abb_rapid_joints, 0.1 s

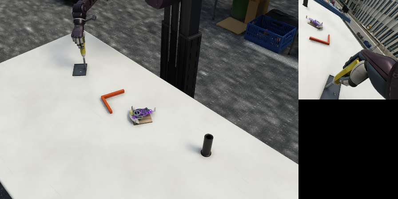R joints 34 51 -49 101 70 -47 -12, 486 -145 172, 2 14 -99, 68 72 11, 21, tips 12 12 104, 19 45 105, 5 47 105, -8 36 47, -18 35 42. Torso joints 769. Base. Camera 1091 1340 1164, -44 -61 -66, -81 58 1
MoveAbsJ [34.2,50.9,-49.2,101.2,70.1,-47.2,-12.4], vmax, fine, tool0;
g_MoveTo 21.1;
Set_thumb [12.3,12.4,104.3];
Set_index [19.5,45.0,105.2];
Set_middle [4.7,47.4,105.3];
Set_ring [-8.3,36.1,47.3];
Set_little [-18.1,35.1,42.4];
Set_torso [769.0];
Set_base [0.0,0.0,0.0];

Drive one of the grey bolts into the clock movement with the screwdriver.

MoveAbsJ [35.5,48.8,-49.7,100.2,68.7,-48.1,-11.2], vmax, fine, tool0;
g_MoveTo 6.4;
Set_thumb [12.8,24.6,102.4];
Set_index [18.5,40.8,104.3];
Set_middle [4.6,39.3,101.0];
Set_ring [-8.4,36.1,47.1];
Set_little [-17.7,34.4,43.2];
